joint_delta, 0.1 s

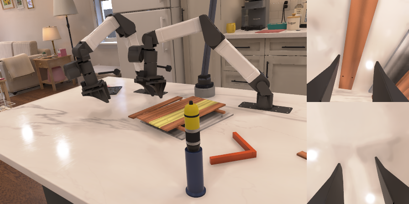R joints -15 19 102 68 84 36, 336 -331 48, -12 14 -98, 79 62 -1, 49. L joints 66 43 58 73 98 55, 236 -114 61, 17 -2 -99, 17 98 1, 51. Camera 1110 585 411, -73 -60 -32, -61 79 -10

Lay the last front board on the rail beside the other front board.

L507507496497503509500
